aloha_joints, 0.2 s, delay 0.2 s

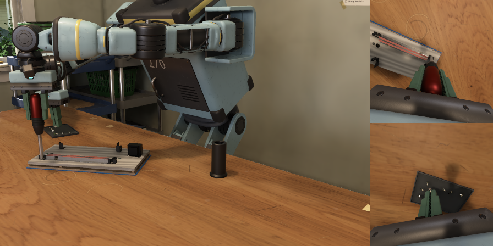R joints 82 45 -62 111 -108 99 40, 449 -215 39, -8 5 -100, 32 -94 -7, 2. L joints 117 3 -85 49 -94 92 -90, 639 42 148, 0 0 -100, 70 -71 0, 33. Torso joints 381. Base. Camera 1118 1070 409, -69 -67 -26, -69 72 0
[2.048, 0.051, -1.489, 0.847, -1.644, 1.613, -1.567, 0.30, 1.425, 0.784, -1.075, 1.943, -1.893, 1.731, 0.693, 0.02, 0.381, 0.000, 0.000, 0.000]

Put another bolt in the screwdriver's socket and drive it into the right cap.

[2.039, 0.050, -1.493, 0.843, -1.647, 1.606, -1.569, 0.21, 1.359, 0.818, -0.985, 1.921, -1.747, 1.492, 0.278, 0.03, 0.381, 0.000, 0.000, 0.000]
